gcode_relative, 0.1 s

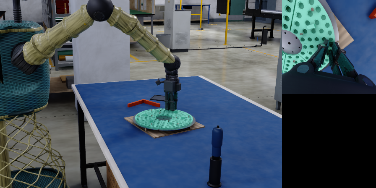R 759 -483 51, 0 0 -100, 78 62 0, 13. Base. Camera -30 -2162 646, 33 90 -27, 94 -35 0

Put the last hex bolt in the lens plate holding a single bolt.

G91 G1 X0.0 Y0.4 Z4.2
